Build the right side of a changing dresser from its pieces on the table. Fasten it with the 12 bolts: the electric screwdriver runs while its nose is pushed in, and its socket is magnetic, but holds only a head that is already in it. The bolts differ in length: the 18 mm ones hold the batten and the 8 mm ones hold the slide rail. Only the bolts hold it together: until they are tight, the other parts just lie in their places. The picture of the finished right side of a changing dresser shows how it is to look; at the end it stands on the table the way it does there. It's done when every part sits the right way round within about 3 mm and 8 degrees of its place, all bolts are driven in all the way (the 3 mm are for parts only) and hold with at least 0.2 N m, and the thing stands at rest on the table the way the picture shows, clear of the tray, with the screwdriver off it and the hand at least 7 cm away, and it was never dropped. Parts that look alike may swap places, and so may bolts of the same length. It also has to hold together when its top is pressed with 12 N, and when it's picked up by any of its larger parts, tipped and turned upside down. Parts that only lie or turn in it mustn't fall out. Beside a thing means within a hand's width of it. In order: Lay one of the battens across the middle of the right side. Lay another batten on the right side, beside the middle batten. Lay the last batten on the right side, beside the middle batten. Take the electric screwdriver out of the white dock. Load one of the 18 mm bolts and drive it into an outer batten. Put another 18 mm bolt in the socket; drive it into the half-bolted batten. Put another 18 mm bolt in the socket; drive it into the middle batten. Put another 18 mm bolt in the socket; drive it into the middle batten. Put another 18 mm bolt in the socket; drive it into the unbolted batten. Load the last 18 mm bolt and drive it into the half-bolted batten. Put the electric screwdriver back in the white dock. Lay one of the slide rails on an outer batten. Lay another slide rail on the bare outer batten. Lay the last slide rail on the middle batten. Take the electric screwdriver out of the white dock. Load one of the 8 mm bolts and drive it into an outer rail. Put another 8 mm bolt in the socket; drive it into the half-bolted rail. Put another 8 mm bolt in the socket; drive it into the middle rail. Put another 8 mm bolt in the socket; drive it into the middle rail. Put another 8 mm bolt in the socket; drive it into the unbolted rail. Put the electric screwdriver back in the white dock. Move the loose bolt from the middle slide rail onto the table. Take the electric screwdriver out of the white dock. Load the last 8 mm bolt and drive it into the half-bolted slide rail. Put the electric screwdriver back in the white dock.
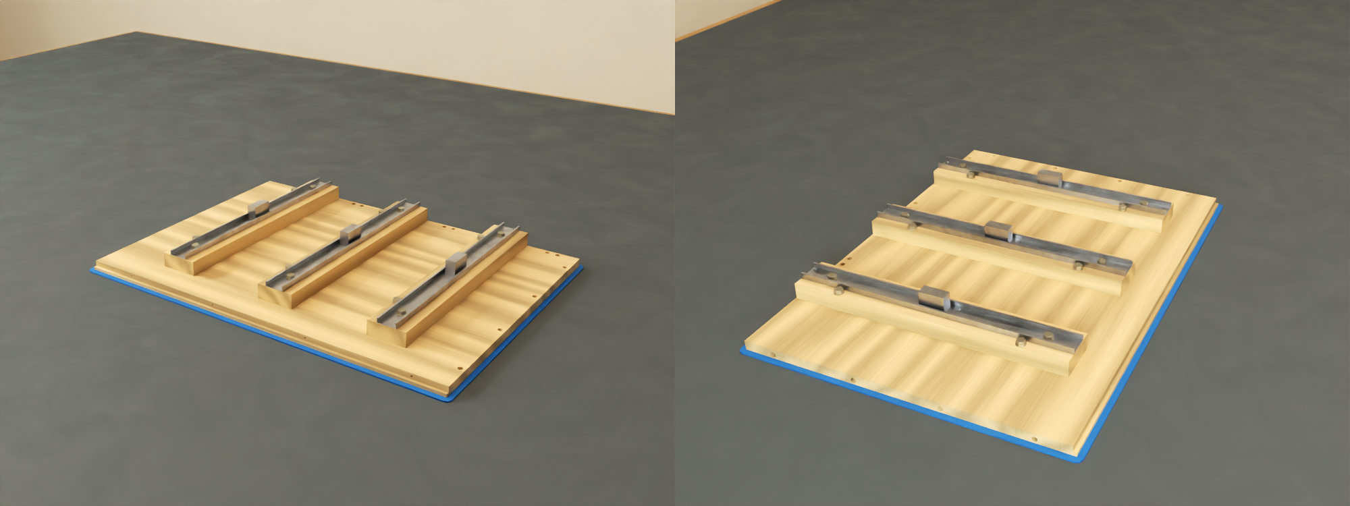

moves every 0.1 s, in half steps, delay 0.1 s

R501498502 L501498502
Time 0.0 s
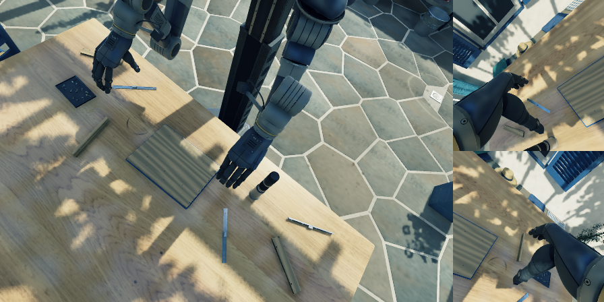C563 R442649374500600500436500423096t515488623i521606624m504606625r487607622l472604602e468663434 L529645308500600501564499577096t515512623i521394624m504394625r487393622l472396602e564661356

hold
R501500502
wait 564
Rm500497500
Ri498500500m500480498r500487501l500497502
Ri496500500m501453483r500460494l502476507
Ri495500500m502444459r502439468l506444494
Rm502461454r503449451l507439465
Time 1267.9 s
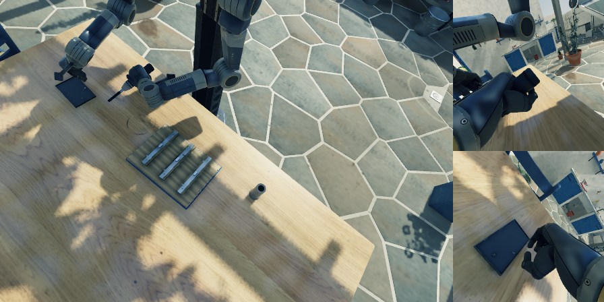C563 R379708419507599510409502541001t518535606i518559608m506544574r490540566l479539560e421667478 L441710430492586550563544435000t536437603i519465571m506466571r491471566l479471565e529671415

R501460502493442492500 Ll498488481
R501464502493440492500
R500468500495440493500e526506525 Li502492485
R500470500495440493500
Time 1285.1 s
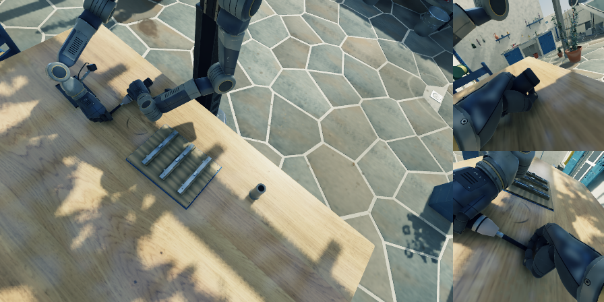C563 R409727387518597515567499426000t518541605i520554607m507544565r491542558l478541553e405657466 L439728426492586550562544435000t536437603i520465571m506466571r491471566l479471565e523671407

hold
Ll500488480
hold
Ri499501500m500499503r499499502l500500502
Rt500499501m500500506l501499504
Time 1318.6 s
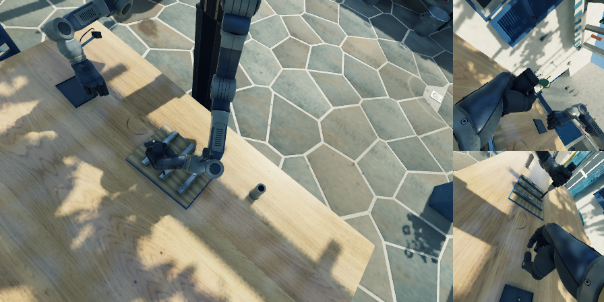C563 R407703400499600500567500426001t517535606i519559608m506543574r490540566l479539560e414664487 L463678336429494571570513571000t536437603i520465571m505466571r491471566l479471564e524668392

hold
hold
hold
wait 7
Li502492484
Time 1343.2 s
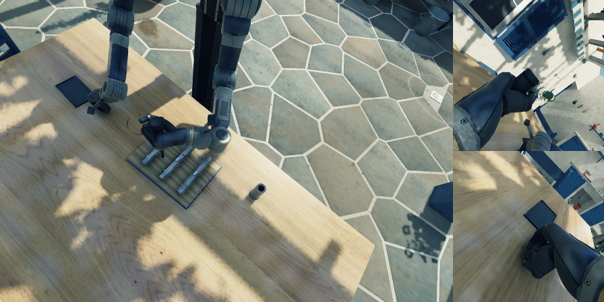C563 R401727394498600497413500550000t518538606i519554607m506544565r490542558l478541553e423664459 L462649340418492557556514582000t536437603i520465571m506466570r491470566l479471564e526671408

Rt500497500i499504500 Lm500491488
Ri499505501 Lr498487492
Rt500496501i499505501
Rt500497501
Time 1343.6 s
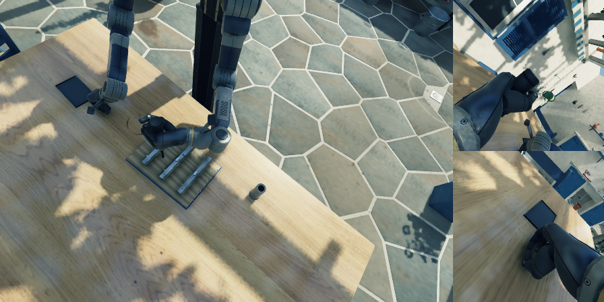C563 R401728394498600497413500550000t518537606i519556607m506544565r490542558l478541553e423664459 L462649340418492557556514582000t536437603i520465571m506466570r491470566l479471564e526671408

Ri499503501 Lm499491488
R501498502
R501494502i499501501
R501482502t500501500
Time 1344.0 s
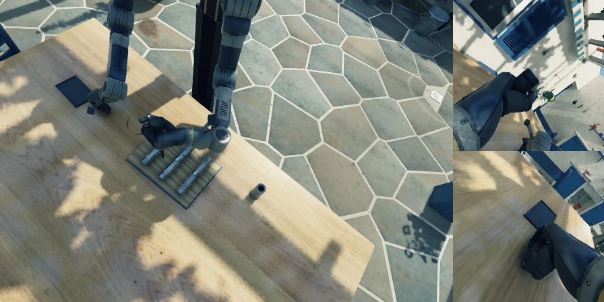C563 R401727394498600498413500550003t518534606i518560608m506544565r490542558l478541553e423664459 L462649340418492557556514582000t536437603i520465571m505466571r491470566l479471564e526671408

R499468504498498501500i500499500m500499503r500500502l500499502
R499452504500492500500m500500506r500499505l500499504
R499440503499482498500m500500506r500500504l500500503
R499438503499466496500m500500502r500500503l500500503
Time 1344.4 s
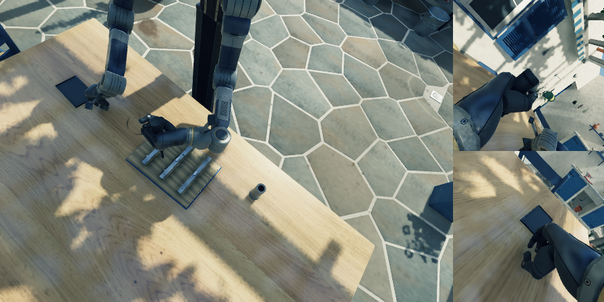C563 R401721394498600497412500547001t518535606i518559608m506543568r490541560l478540555e422664460 L462649340418492557556514582000t536437603i520465571m505466571r491470566l479471564e526671408

R499442504499454496500m500500502r500500502e495508544
R499452503497446497500m500500502
R499460503496440495500t499499500r500499503l501499502 Lm500490488
R501466502496440495500m500500502 Lr499487491
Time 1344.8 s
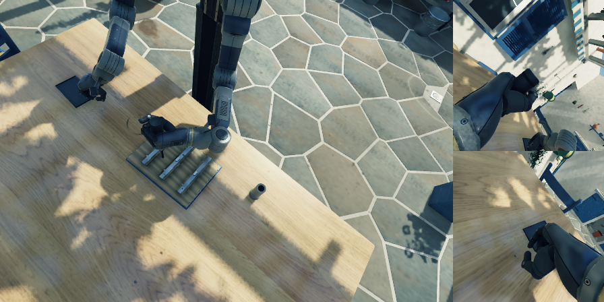C563 R401707394504600496401504510001t518535606i518559608m506543572r490541564l478540558e422666470 L462649340419492557556514582000t536437603i520465571m505466571r491470566l479471564e526671408

R501468502497440497500 Li502492485l498489482
R501468502497440497500e519508540
R500470500496440495500
R498472501498440494500 Ll499488482
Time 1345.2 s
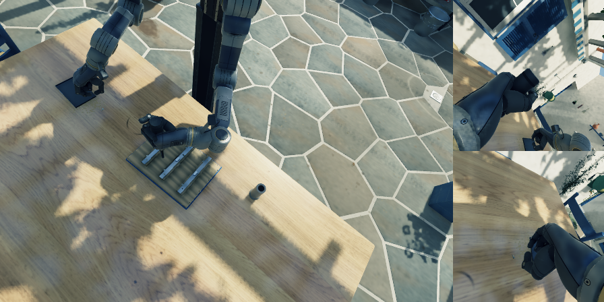C563 R401700393509600496407507465002t517535606i518559608m507543574r490540566l479539559e427669480 L462649340418492557556514582000t536437603i520465571m505466570r491470566l478471564e526671408

R499472503499440496500
R499474503497440497500 Lm501491488r498487491
R498478501496438495500 Ll500488482
R498484501496438495500
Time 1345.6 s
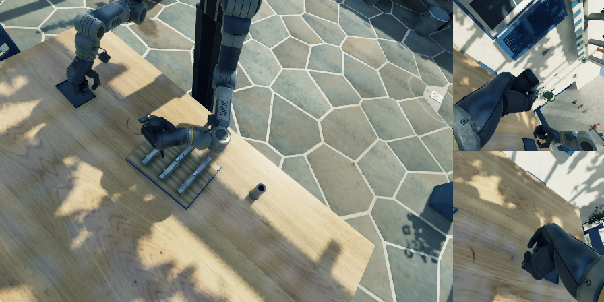C563 R401694393513599500433509426002t517534606i518559608m507543574r490540566l479539559e429670485 L462649340418492557556514582000t536437603i520465571m506466570r491470566l478471564e526671408

R498490501496438495500
R498498501498440494500e446484505
R500504500498440494500
R500512500496440495500 Lm500491488
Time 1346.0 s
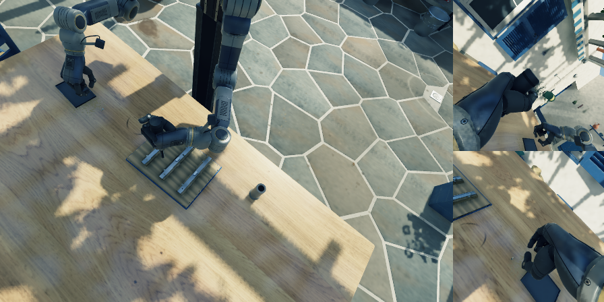C563 R401693393516599505474509404002t517534606i518559608m507543574r490540566l479539559e421667486 L462649340418492557556514582000t536437603i520465571m506466570r491470566l479471564e526671408

R500518500496440495500
R500522500496438495500
R500524500496438495500
R501526502498440494500 Lm499491488
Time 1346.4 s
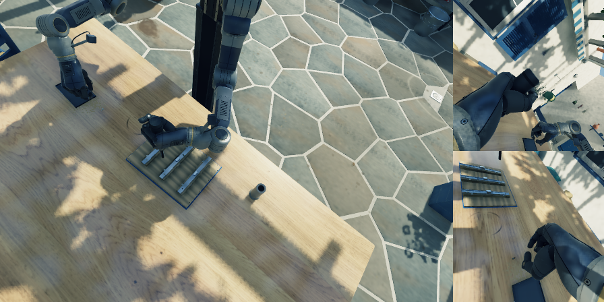C563 R401697393516598510521507402002t517534606i518559608m507543574r490540566l479539559e410662484 L462649340418492557556514582000t536437603i520465571m506466570r491470566l479471564e526671408

R503530501498440494500
R503532501496440495500
R503534501496440495500e463466452
R502536499496444495500
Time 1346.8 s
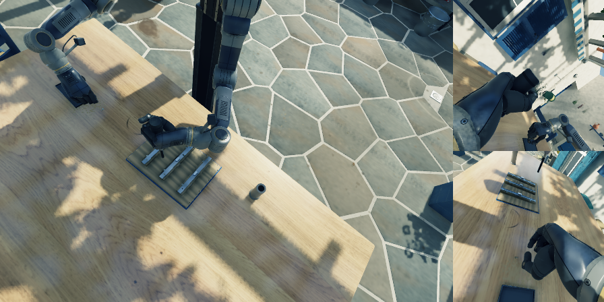C563 R401705393514598516563504422002t517534606i518559608m507543574r490540566l479539559e400656477 L462649340418492557556514582000t536437603i520465571m505466570r491470566l479471564e526671408

R500536500496450495500
R501530502497462497500
R501520504497476499500
R501510504500488500500
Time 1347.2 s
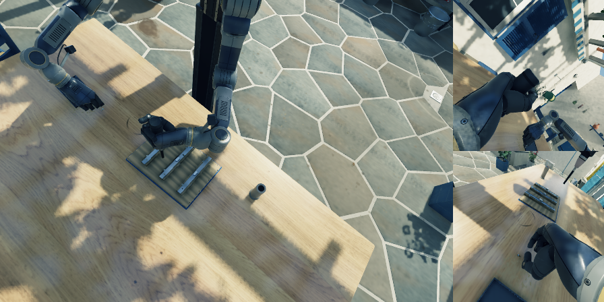C563 R401712393511598518585500448002t517534606i518559608m507543574r490540566l479539559e396650465 L462649340418492557556514582000t536437603i520465571m505466570r491470566l479471564e526671408

Li501492484r499487491
Lm500491488
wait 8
Lm501490488
hold
hold
hold
hold
hold
Lm500491488
hold
Li502492485
hold
Lm499491488
Lr498487492
hold
hold
hold
hold
Li501492485
hold
hold
hold
Lm500491488
hold
hold
Lr499487491
hold
hold
hold
hold
hold
Lm501491488
Lr498487491
hold
hold
hold
hold
Lm500491488
hold
hold
hold
hold
Lm499491488l499489482
R503510501
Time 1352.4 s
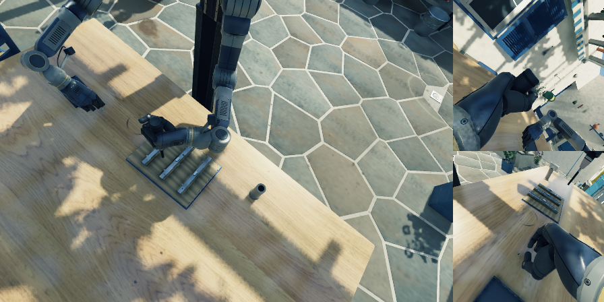C563 R401713393511598519587500450002t517534606i518559608m507543574r490540566l479539559e396650463 L462649340418492557556514582000t536437603i520465571m506466570r491470566l479471564e526671408

R503524501
R504538501
R504550501498500501500
R503546501 Li502492485
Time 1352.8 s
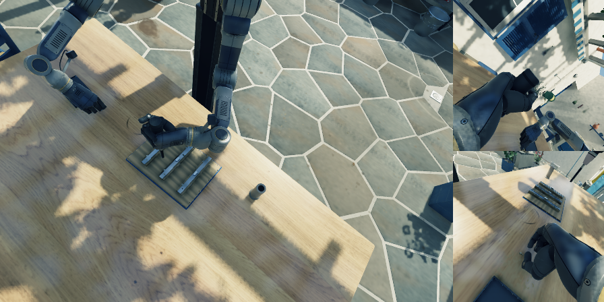C563 R401718393511598519587500450002t517534606i518559608m507543574r490540566l479539559e397650461 L462649340418492557556514582000t536437603i520465571m505466571r491470566l478471564e526671408

R501532504
R501520504 Lr499487491
R501514502 Lm500491488
R501510502
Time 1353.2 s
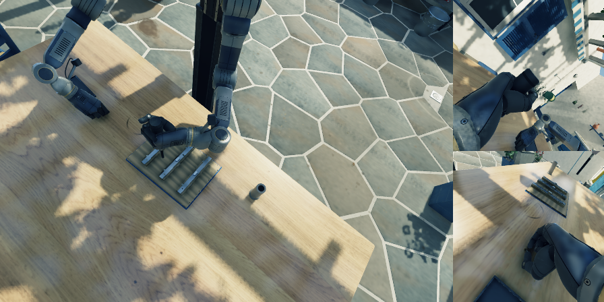C563 R401726393511598519587500450002t517534606i518559608m507543574r490540566l479539559e399651459 L462649340418492557556514582000t536437603i520465571m505466570r491470566l478471564e526671408

R501508502
hold
Rt500500501
hold
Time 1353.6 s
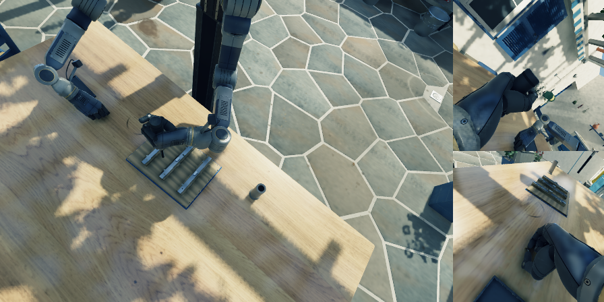C563 R402728392511598518587500450002t517535606i518559607m507543574r490540566l479539559e400650457 L462649340418492557556514582000t536437603i520465571m505466570r491470566l478471564e526671408

hold
Ll500488482
Rt500500502 Lm501490488
Ri500501501
hold
Rt499500502
hold
Lm500491488
hold
Rt499502501i500496501
R504506505t499503501
R505506509t499503500i500495500 Lm499491488
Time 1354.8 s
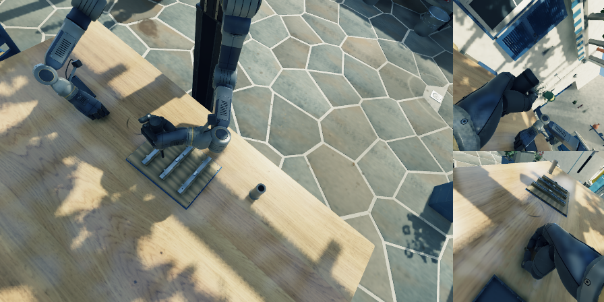C563 R401727392511598518587500450000t518536606i518559608m507543574r490540566l479539559e399650457 L462649340418492557556514582000t536437603i520465571m506466570r491470566l479471564e526671408

R505508513t500502500i501495500 L501498502
R505508513i500495500
R505506513t500501501i500497500
R505506515t501498500i500501500
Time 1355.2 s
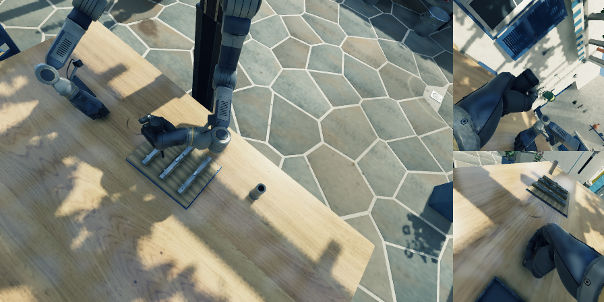C563 R402728393511598518587500450000t517539605i519553607m507543574r490540566l479539559e400651459 L462649340418492557556514582000t536437603i520465571m505466570r491470566l479471564e526671408

Rt501499500i500499500m500500499r500500498l500500499 Li501492484
Ri500499500m500500497r500500497l500500498
Rl500500497 Lr498487492
Rm500500497r500500497
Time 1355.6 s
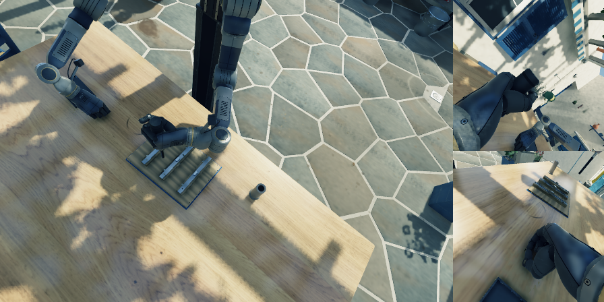C563 R402728394511598518587500450000t518539605i519552607m507543573r490540565l479539558e400652460 L462649340418492557556514582000t536437603i520465571m505466570r491470566l479471564e526671408

Rt500501500r500501498
hold
Rl500501499 Lm500491488
R502504506t500503499i500498499m500500499 Ll499489482
